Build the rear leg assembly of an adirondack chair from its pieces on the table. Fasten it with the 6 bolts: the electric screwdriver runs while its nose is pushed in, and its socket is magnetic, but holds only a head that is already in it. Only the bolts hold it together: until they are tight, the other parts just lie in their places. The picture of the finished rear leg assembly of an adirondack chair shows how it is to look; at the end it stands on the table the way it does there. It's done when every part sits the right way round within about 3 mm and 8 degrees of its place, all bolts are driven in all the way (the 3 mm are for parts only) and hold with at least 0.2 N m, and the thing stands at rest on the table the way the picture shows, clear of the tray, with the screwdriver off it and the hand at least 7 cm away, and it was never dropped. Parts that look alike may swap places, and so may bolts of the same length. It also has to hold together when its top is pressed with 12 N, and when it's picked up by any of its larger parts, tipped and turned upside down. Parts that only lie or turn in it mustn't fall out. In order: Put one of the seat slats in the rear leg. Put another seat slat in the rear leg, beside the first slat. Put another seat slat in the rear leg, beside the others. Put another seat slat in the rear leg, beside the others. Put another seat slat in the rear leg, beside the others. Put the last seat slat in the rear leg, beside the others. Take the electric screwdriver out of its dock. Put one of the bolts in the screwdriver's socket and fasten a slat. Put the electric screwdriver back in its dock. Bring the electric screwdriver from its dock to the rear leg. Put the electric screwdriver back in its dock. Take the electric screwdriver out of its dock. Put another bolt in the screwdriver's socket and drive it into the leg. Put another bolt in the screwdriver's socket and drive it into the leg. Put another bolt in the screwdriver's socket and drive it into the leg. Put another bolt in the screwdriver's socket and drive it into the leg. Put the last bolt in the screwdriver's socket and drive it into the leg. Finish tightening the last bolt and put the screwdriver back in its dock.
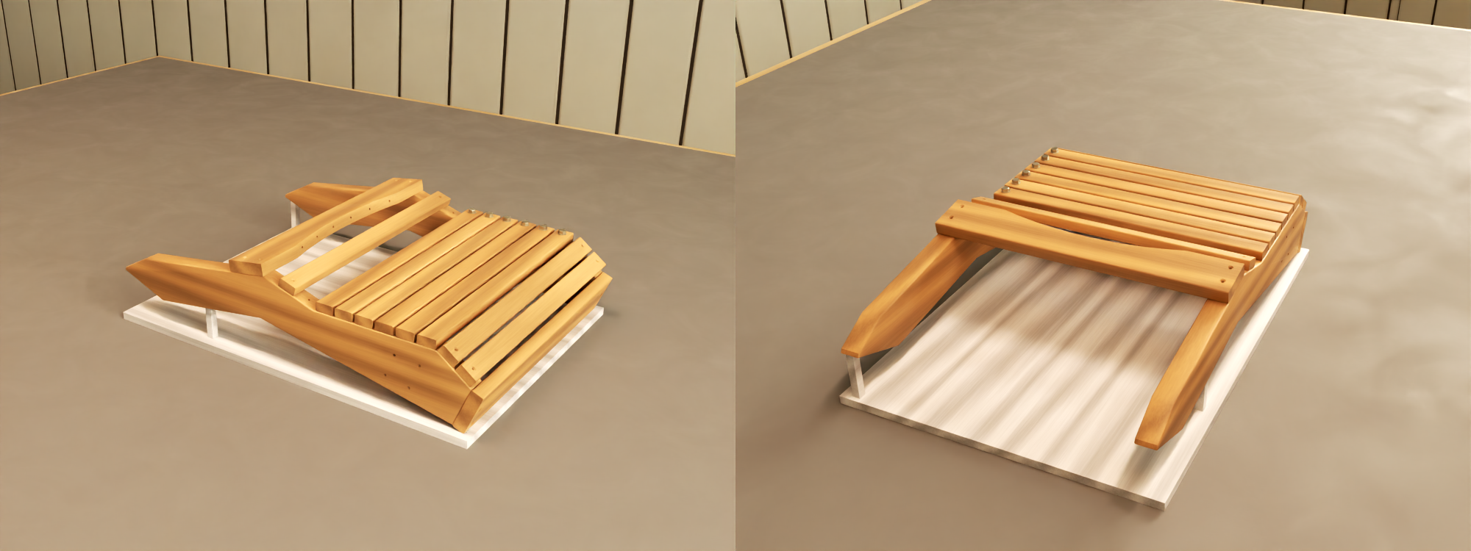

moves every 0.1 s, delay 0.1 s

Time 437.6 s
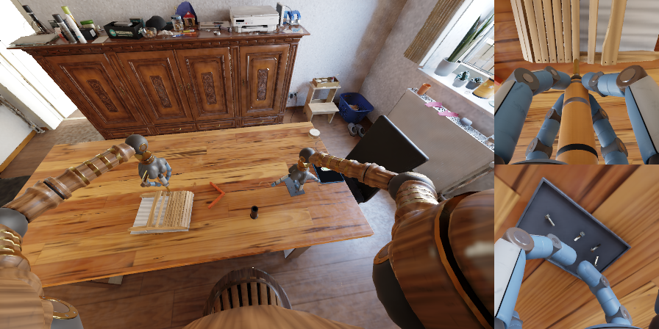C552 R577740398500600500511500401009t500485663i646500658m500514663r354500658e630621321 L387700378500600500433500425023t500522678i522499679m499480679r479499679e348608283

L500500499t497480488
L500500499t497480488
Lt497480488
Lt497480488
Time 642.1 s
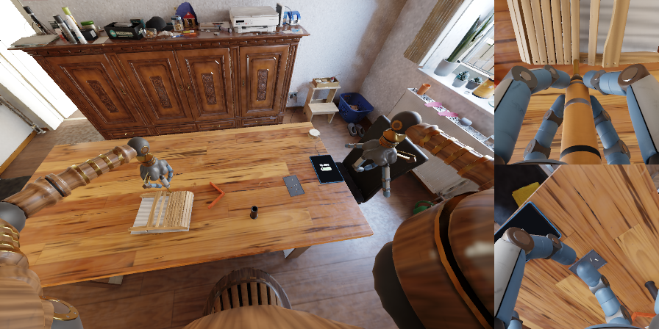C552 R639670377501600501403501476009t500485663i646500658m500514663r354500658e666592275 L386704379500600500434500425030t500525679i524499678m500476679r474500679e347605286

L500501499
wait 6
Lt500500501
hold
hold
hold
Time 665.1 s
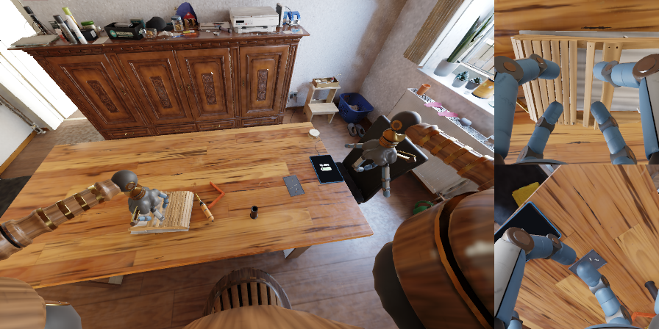C552 R640670377501600501403501476009t500485663i646500658m500514663r354500658e666592276 L389708339500600500435500424064t500542679i542500679m500458679r458500679e337607253

L530500508500491500500
L538500510500489500500
L542500511500488500500
L545500512500487500500e519520529
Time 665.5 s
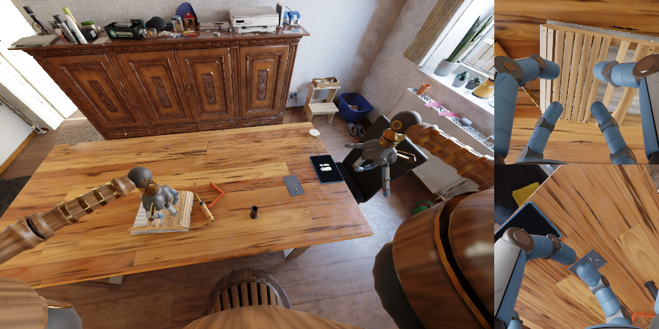C552 R640670377501600501403501476009t500485663i646500658m500514663r354500658e666592276 L403708343501600499447500415064t500542679i542500679m500458679r458500679e341613261

L545500512501487500500
L543502512501488500500
L539505512500488500500
L534509509500489500500
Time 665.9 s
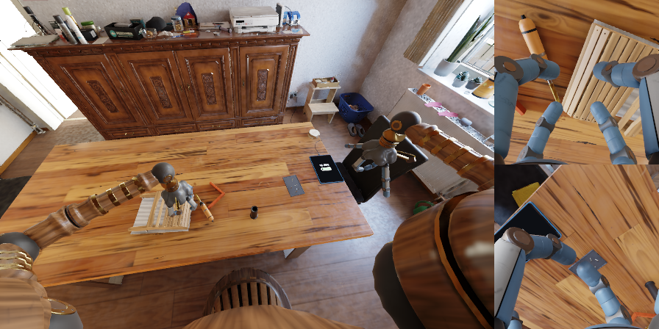C552 R639670377501600501403501476009t500485663i646500658m500514663r354500658e666592276 L422709349500600500465500406064t500542679i542500679m500458679r458500679e350623273

L529513507501491500500e520517518
L524518506501492500500
L521519506501493500500
L518517505501495499500
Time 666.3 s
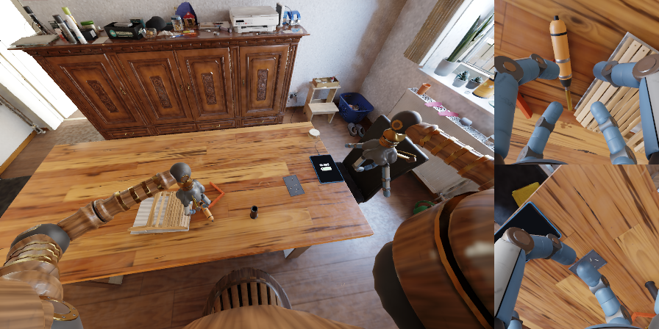C552 R639670377501600501403501476009t500485663i646500658m500514663r354500658e666592275 L435716353500600499479499402064t500542679i542500679m500458679r458500679e359630281

L514514503501496499500
L510509502501497500500
L506505501
hold
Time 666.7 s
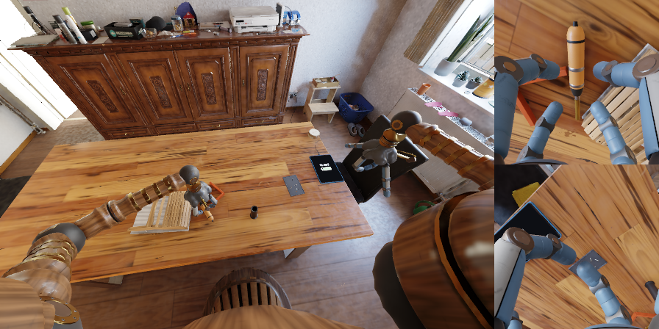C552 R639670377501600501403501476009t500485663i646500658m500514663r354500658e666592275 L441721355500600500484500401064t500542679i542500679m500458679r458500679e366636284

hold
hold
hold
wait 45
L499501499499499500500t500498499i497500499m500503499r504500499
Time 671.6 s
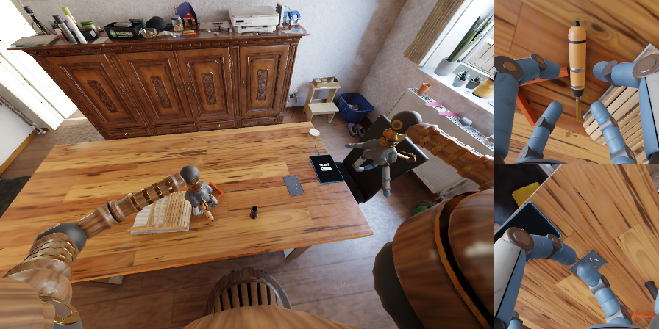C552 R639670377501600501403501476009t500485663i646500658m500514663r354500658e666592275 L441721355500600500484500401064t500542679i542500679m500458679r458500679e366636284

L499505500499499501500t500494498i490500497m500509497r510500497
L498510502499500502500t500489496i483500494m500516494r517500494
L495515503498500504500t500487495i481500492m500518492r519500492
L495518504497499504500t500505502i507500503m500493503r492500503
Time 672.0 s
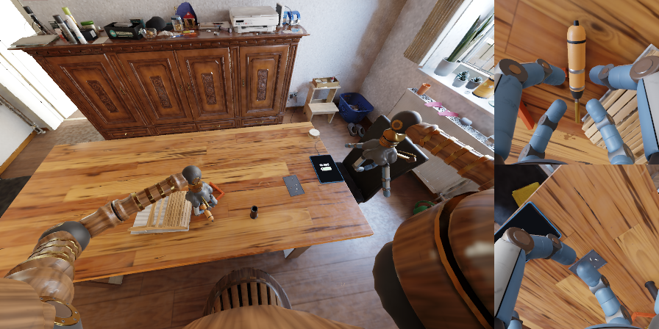C552 R639670377501600501403501476009t500485663i646500658m500514663r354500658e666592275 L441725356498600498485498401044t500533676i530500675m500470675r471500675e367637285

L496520504497499504500e512501514
L497519502498500503500
L498516501499500502500
L499514500i502500500
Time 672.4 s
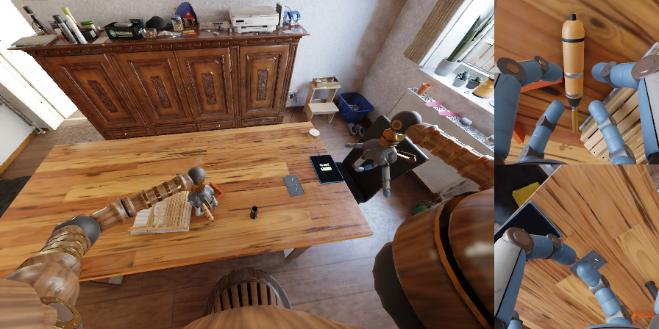C552 R639670377501600501403501476009t500485663i646500658m500514663r354500658e666592275 L439734357492600494486493401060t500540678i539500679m500461679r461500679e372638290

L499513499
L499513499
L499513500
L500511500
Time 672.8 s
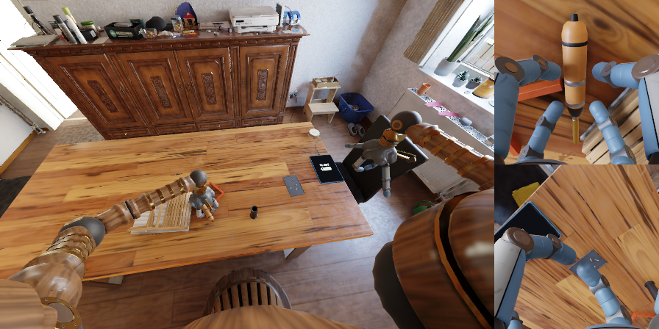C552 R639670377501600501403501476009t500485663i646500658m500514663r354500658e666592275 L439740358492599493486492401061t500540679i540500679m500460679r460500679e374640290

L500509499
L500506498
L499503498
L499502499
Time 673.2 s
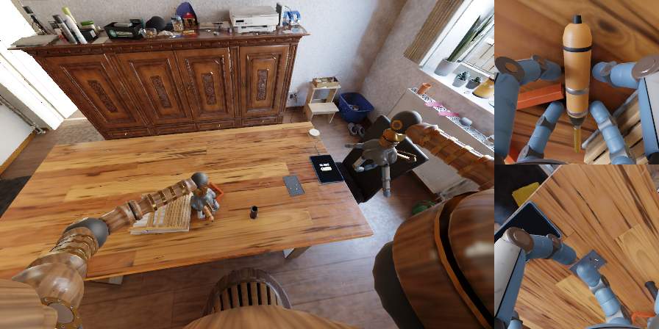C552 R639670377501600501403501476009t500485663i646500658m500514663r354500658e666592275 L439743357492599494486493401061t500540679i540500679m500460679r460500679e376642290

L499501499
hold
Lt500498500i498500500m500502500r503500499
Lt500496500i496500500m500504500r506500499
Lt500496500r505500500
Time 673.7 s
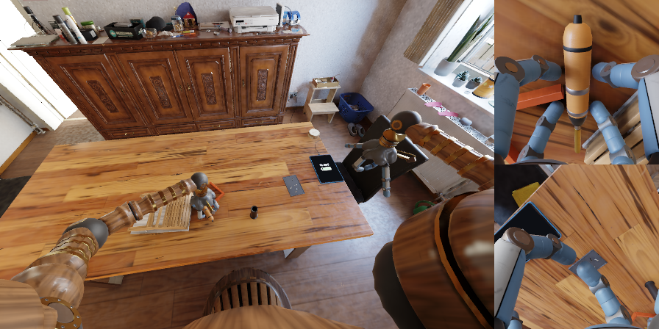C552 R639670377501600501403501476009t500485663i646500658m500514663r354500658e666592275 L439744358492600494486493401059t500539679i539500678m500461678r461500679e376642290

Lt500496500i496500500m500504500r504500500
Lt500496500i496500500m500504500r504500500
L499500498t500496500i496500500m500504500r501500500
Lt500495500i496500500m500504500r499500500
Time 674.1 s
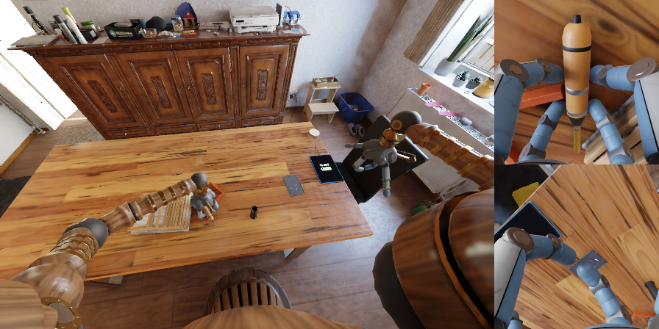C552 R639670377501600501403501476009t500485663i646500658m500514663r354500658e666592275 L439744358492600494486493401049t500534679i534500679m500466678r466500679e376642290

Lt500499500i501500500m500499500r501500500
Lt500494497i492500496m500508496r510500496
Lt500489494i483500492m500517492r519500492
Lt500484492i477501489m500523489r523500489
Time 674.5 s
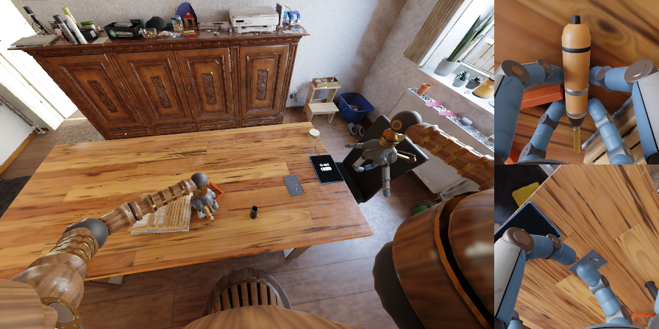C552 R639670377501600501403501476009t500485663i646500658m500514663r354500658e666592275 L439744357492599494486493401045t500532678i532499678m500468678r468501678e376642290

Lt500486493i479502490m499521490r520498490
Lm497519491r517497492
Li481504491r517496492
Li481505491m496518491
L499497499r517495492
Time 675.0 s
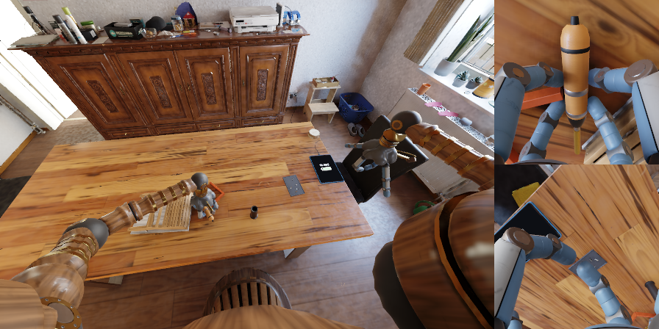C552 R639670377501600501403501476009t500485663i646500658m500514663r354500658e666592275 L439744357492599494486493401040t500530677i530498677m502471677r471502677e376642290

L499496500i481506491
L499493500
L499489499m495518492r517494492
L499485499i481507491e496493505
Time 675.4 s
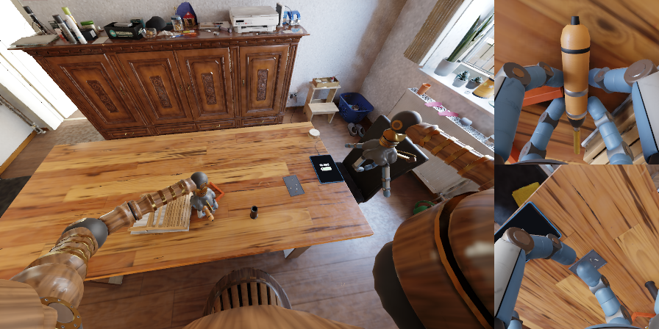C552 R639670377501600501403501476009t500485663i646500658m500514663r354500658e666592275 L439742357492599494486493401040t500530677i530498677m502471677r471502677e376641290

L500483499i481507490m495518491
L500479499i481508490r517494492
L499475499m494518491r517493492
L499473499
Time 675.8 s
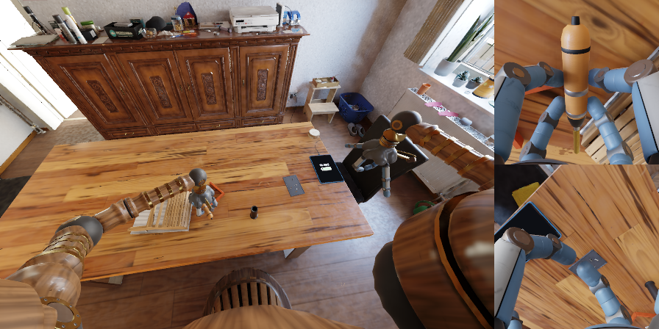C552 R639670377501600501403501476009t500485663i646500658m500514663r354500658e666592275 L439734357492599494486493401040t500530677i530498677m502471677r471502677e373639290

L500473498i481508490
L500473498i481509490e495489506
L499474500t501487494m493518491r517492492
L500475500t501487494
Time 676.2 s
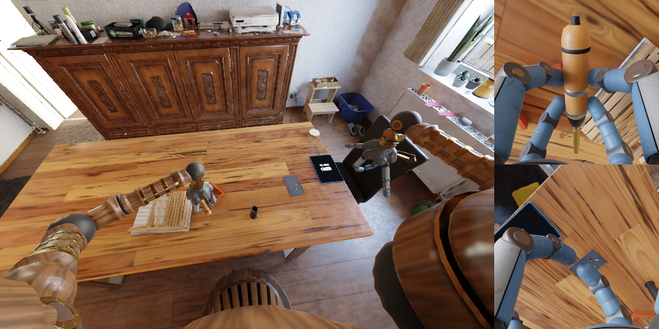C552 R639670377501600501403501476009t500485663i646500658m500514663r354500658e666592275 L439723357492600494486493401040t500530677i530498677m502471677r471502677e370635291

L500478498t501487494i481510490
L499483498t501487494
L499488499t501487494m492518491r517491492
Lt501487494i481511490
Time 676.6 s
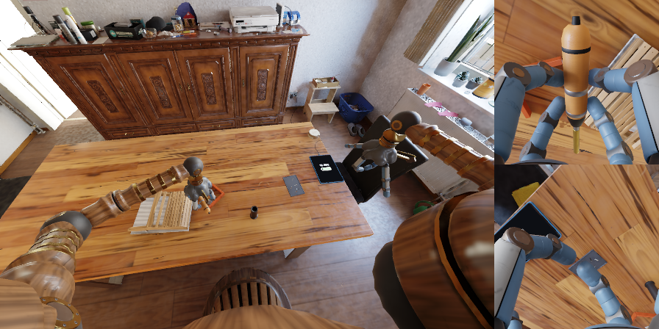C552 R639670377501600501403501476009t500485663i646500658m500514663r354500658e666592275 L439715357492600494486493401040t500530677i530498677m502471677r471502677e368632291

Lt501487494
L499499498t501487494
Lt501487494
Lt501487494i481512490m491518491
Lt501487494r517490492
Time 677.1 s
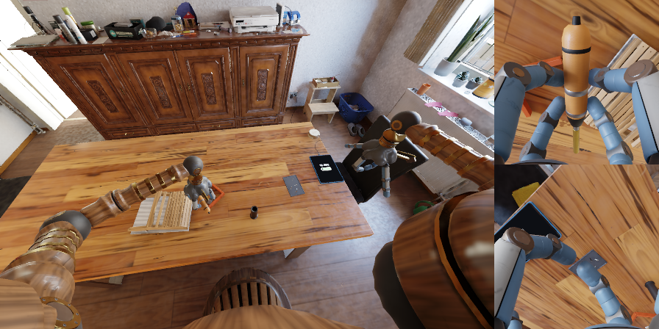C552 R639670377501600501403501476009t500485663i646500658m500514663r354500658e666592275 L439714357492599494486493401040t500530677i530499677m502471677r471502677e368632292

Lt501487493r517490491
Lt501487493
Lt501487493m490518490
Lt501487494i480513490
Lt501487494r516489491
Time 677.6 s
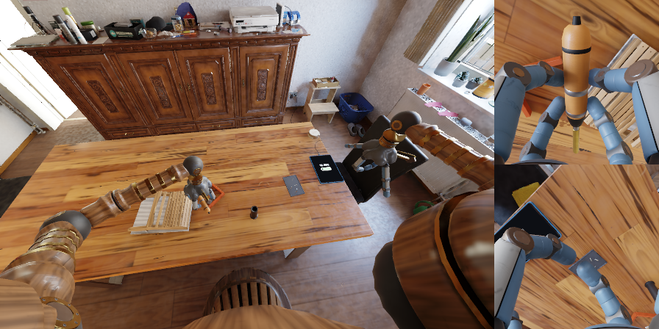C552 R639670377501600501403501476009t500485663i646500658m500514663r354500658e666592275 L439714357492599494486493401040t500530677i530499677m502471677r471501677e368632292

Lt501487494
Lt501487494m489518491
Lt501487494
Lt501487494
Lt501487494r516488492
Lt501487494
Lt501487494m488518490
Lt502487494i480513489
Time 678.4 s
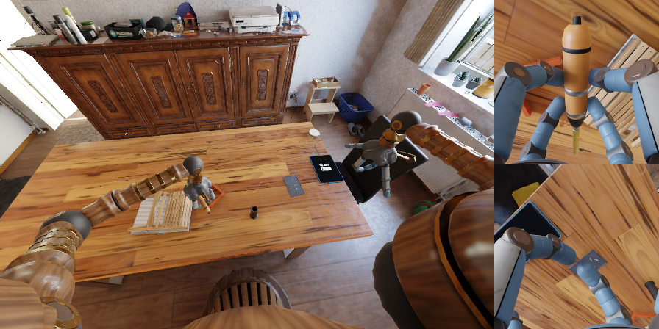C552 R639670377501600501403501476009t500485663i646500658m500514663r354500658e666592275 L439714357492599494486493401040t500530677i530499677m502471677r471501677e368632292

Lt502487494
Lt502487493
Lt502487493
Lt502487493m487518490r516487491
Lt502487494r516487492
Lt502487494
Lt502487494
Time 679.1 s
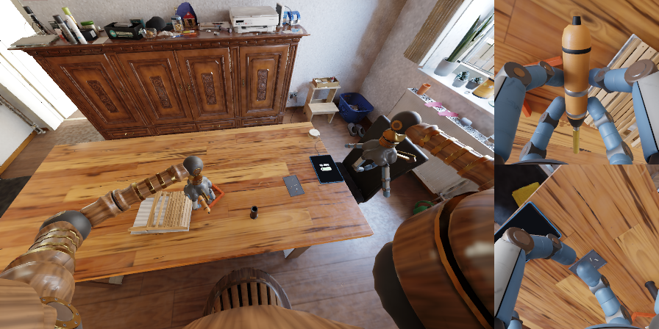C552 R639670377501600501403501476009t500485663i646500658m500514663r354500658e666592275 L439714357492599494486493401040t500530677i530499677m502471677r471501677e368632292

Lt502487494
Lt502487494m487518490
Lt502487494
Lt502487494
Lt502487494m486518490
Lt502487494
Lt502487494r517487491
Lt502487494
Lt502487494
Lt502487494
Lt502487494
Lt502487494
Lt502487494
Lt502487494
Lt502487494
Lt502487494
Lt502487494
Lt502487494
Lt502487494
Lt502487494
Lt502487494
Lt502487493
Lt502487493
Lt502487494
Lt502487494
L499495499t502487494
L499490499t502487494
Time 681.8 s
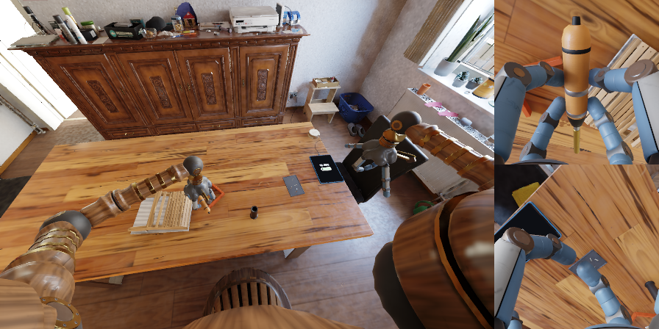C552 R639670377501600501403501476009t500485663i646500658m500514663r354500658e666592275 L439714357492599494486493401040t500530677i530499677m502471677r471501677e368632292

L498482500t502487494e497492506
L499474500t502487494
L501466499t502487494
L502460498499500499500t502487494
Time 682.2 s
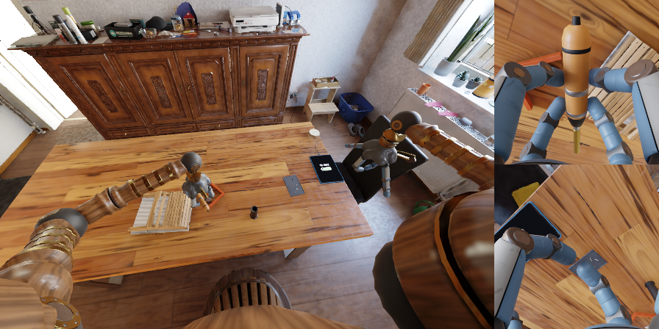C552 R639670377501600501403501476009t500485663i646500658m500514663r354500658e666592275 L439707357492599494486493401040t500530677i530499677m502471677r471501677e366629293

L506461498497499496500t502487494e497489508
L512466498496498492500t502487494
L520472498493496487500t502487494
L526478498490494483500t502487494
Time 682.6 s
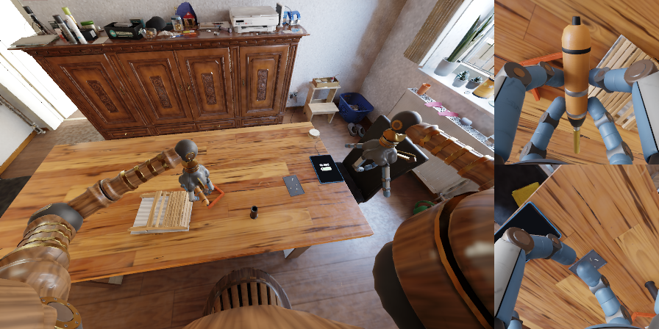C552 R639670377501600501403501476009t500485663i646500658m500514663r354500658e666592275 L442690357499600491487491401040t500530677i530499677m501471677r471501677e365625295

L531482499488494481500t502487494e514513504
L534483498487494480500t502487494
L535484498486493479500t502487494
L536486497486493479500t502487494
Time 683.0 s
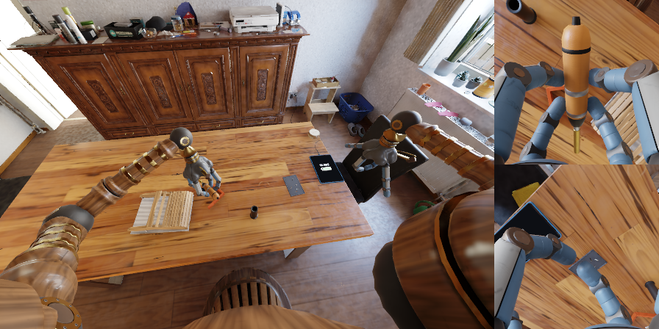C552 R639670377501600501403501476009t500485663i646500658m500514663r354500658e666592275 L457681356527593475492476403040t500530677i530499677m501471677r471501677e370631296

L536489496485494479500t502487494e521519500
L536493495485494479500t502487494
L536499495485494480500t502487494
L536505495484495480500t502487494
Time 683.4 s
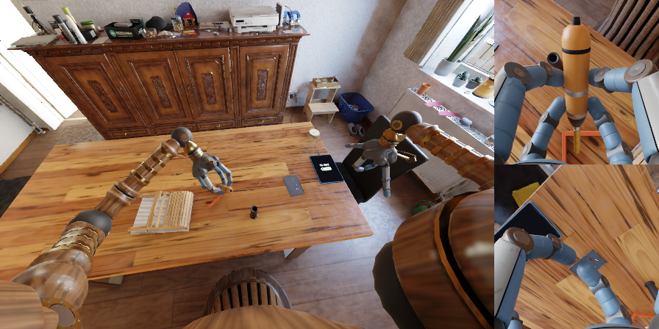C552 R639670377501600501403501476009t500485663i646500658m500514663r354500658e666592275 L474676355557572460491457410040t500530677i530499677m501471677r471501677e379640295

L536509495484495480500t502487494i481513490
L536511495484495481500t502487494e532521497
L537512495483496481500t502487494
L537513495483497481500t502487494
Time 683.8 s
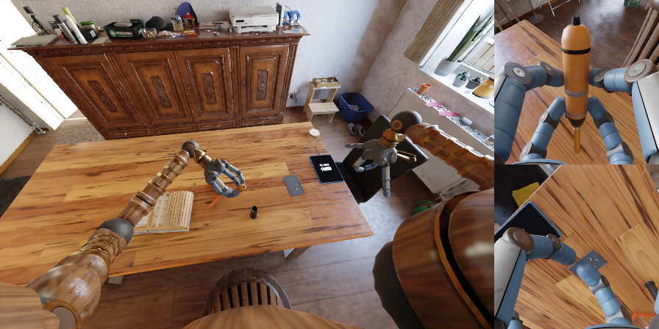C552 R639670377501600501403501476009t500485663i646500658m500514663r354500658e666592275 L492679353577540451481440422040t500530677i530499677m501471677r471501677e393651293

L532514495486497483500t502487494
L526514496488498486500t502487494
L518514497491498491500t502487494
L511515498495499495500t502487494
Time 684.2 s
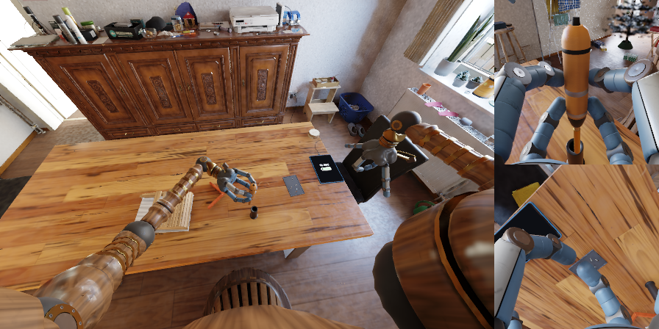C552 R639670377501600501403501476009t500485663i646500658m500514663r354500658e666592275 L507685351585504448465430438040t500530677i530499677m501471677r471501677e410658294

L504513498498499497500t502487494
L501511498t502487494
L499509499t502487494
L499506499t502487494e501496508
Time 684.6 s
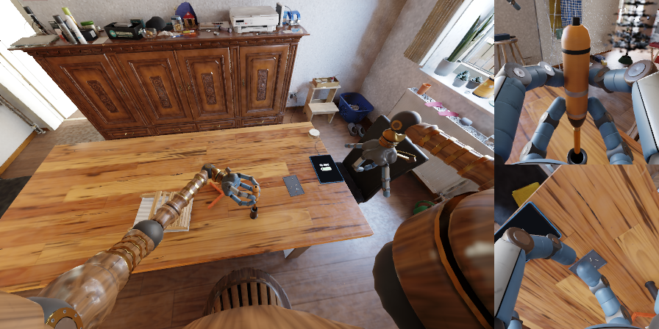C552 R639670377501600501403501476009t500485663i646500658m500514663r354500658e666592275 L509690351586499449463429440040t500530677i530499677m501471677r471501677e413658295

L499503498t502487494
Lt502487494
Lt502487494
L499498499t502487494
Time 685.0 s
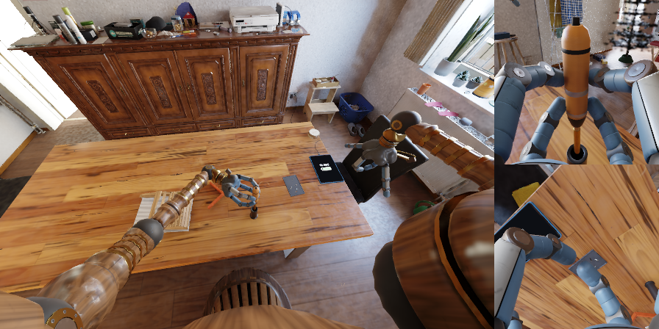C552 R639670377501600501403501476009t500485663i646500658m500514663r354500658e666592275 L509692351586500449464429440040t500530677i530499677m501471677r471501677e413658295

Lt502487494
Lt502487494
Lt502487494
Lt502487494
Lt502487494
Lt502487494
Lt502487494
Lt502487494
Lt502487494
Lt502487494
Lt502487494
Lt502487494
Lt502487494
Lt502487494
Lt502487494
Lt502487494
Lt502487494
Lt502487494
Lt502487494
Lt502487494
Lt502487494
Lt502487494
Lt502487494
Lt502487494
Lt502487494
Lt502487494
Lt502487494
Lt502487494
Lt502487494
Lt502487494
Lt502487494
Lt502487494
Lt502487494
Lt502487494
Lt502487494
Lt502487494
Lt502487494
Lt502487494
Lt502487494
Lt502487494
Lt502487494
Lt502487494
Lt502487494
Lt502487494
L500500498t502487494
L500502498t502487494
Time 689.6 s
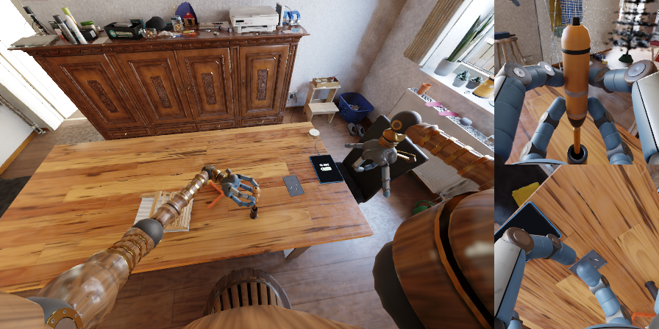C552 R639670377501600501403501476009t500485663i646500658m500514663r354500658e666592275 L509692351586500449464429440040t500530677i530499677m501471677r471501677e413658295

L500507498t502487494
L500511498t502487494
L499514498t502487494
L499516498t502487494
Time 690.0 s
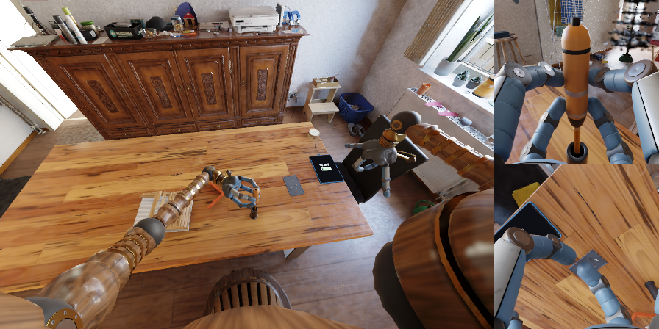C552 R639670377501600501403501476009t500485663i646500658m500514663r354500658e666592275 L510695351586500449464429440040t500530677i530499677m501471677r471501677e415658296

L499517499t502487494
L499517499t502487494
L499517499t502487494
L499516498t502487494
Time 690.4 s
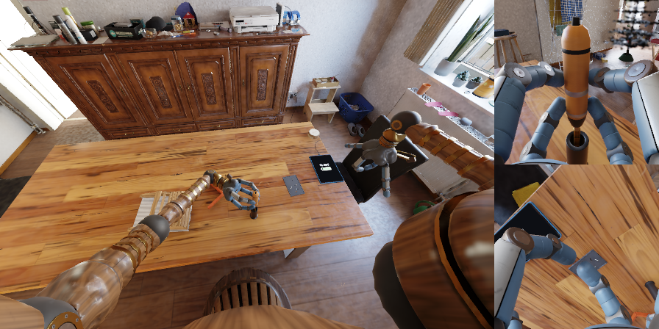C552 R639670377501600501403501476009t500485663i646500658m500514663r354500658e666592275 L510704351586499449463429440040t500530677i530499677m501471677r471501677e420656300

L499513498t502487494
L499508499t502487494
L500503499t502487494
Lt502487494
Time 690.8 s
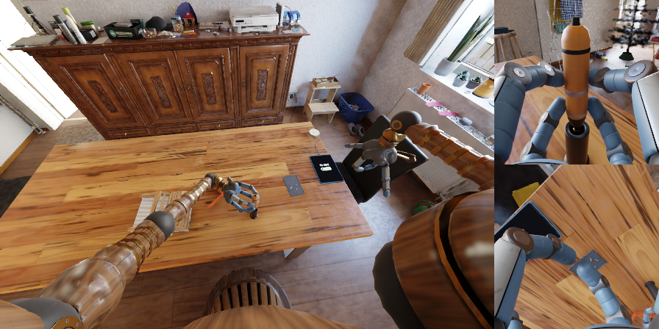C552 R639670377501600501403501476009t500485663i646500658m500514663r354500658e666592275 L509710351586499449463429440040t500530677i530499677m501471677r471501677e423655302

L499499499t502487494
Lt502487494
Lt502487494
Lt502487494
L499500498t502487494
L499501498t502487494
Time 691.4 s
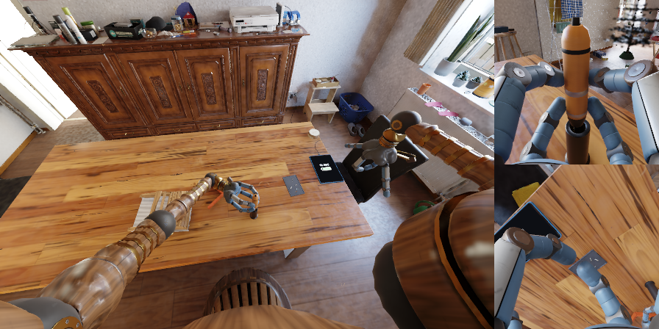C552 R639670377501600501403501476009t500485663i646500658m500514663r354500658e666592275 L510710351586500449464429440040t500530677i530499677m501471677r471501677e423655302

L499501498t502487494
L499502498t502487494
L499503498t502487494
L499502499t502487494
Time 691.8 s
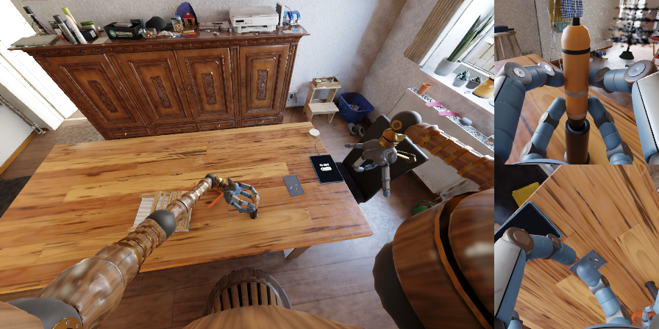C552 R639670377501600501403501476009t500485663i646500658m500514663r354500658e666592275 L510712351586500449464429440040t500530677i530499677m501471677r471501677e424655303

L499502499t502487494
L499503498t502487494
L499503498t502487494
L500502498t502487494
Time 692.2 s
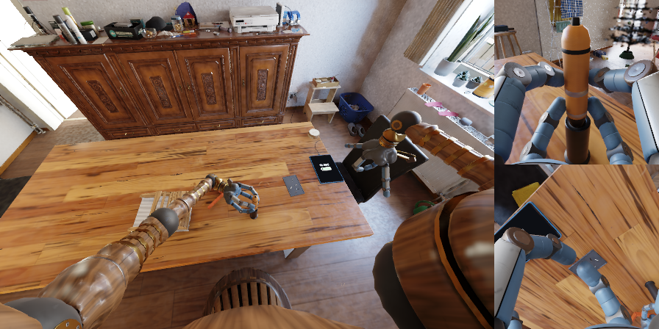C552 R639670377501600501403501476009t500485663i646500658m500514663r354500658e666592275 L509713351586500449464429440040t500530677i530499677m501471677r471501677e426654304

L500502498t502487494r518486490
L500502498t502487494
L500498498t502487494
Lt502487494m487517491
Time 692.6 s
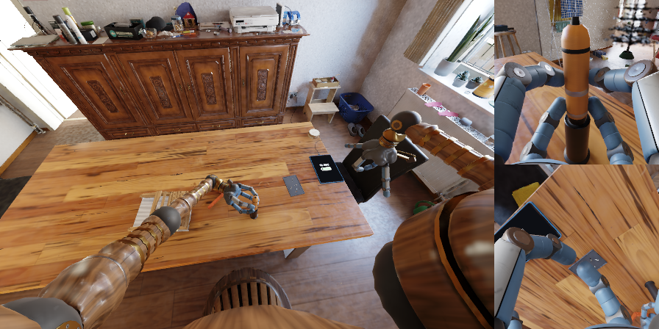C552 R639670377501600501403501476009t500485663i646500658m500514663r354500658e666592275 L510715351586499449464429440040t500531678i530499677m501471677r471502677e428654306

Lt502487494
Lt502487494
Lt502487494
Lt502487493
Lt502487494i482511491m490517492r518489491
Lt501494497i491504496m496508496r508496496
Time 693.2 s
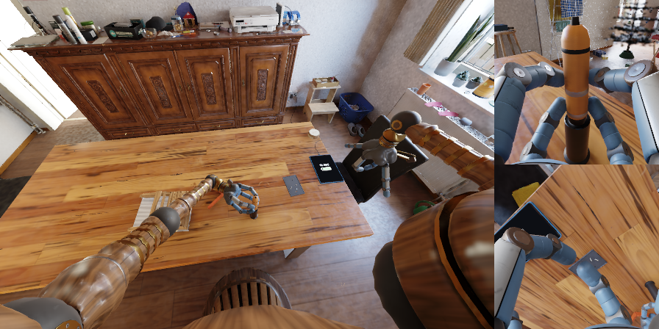C552 R639670377501600501403501476009t500485663i646500658m500514663r354500658e666592275 L510714351586500449464429440040t500530678i529499677m501471677r470502677e427654305

Lt500501500i500501500m500501500r500500501
Li501501500m500499500r499500500
Lt500502500i502501500m499498500r498499500
Lt500502500i502501500m499498500r498498500
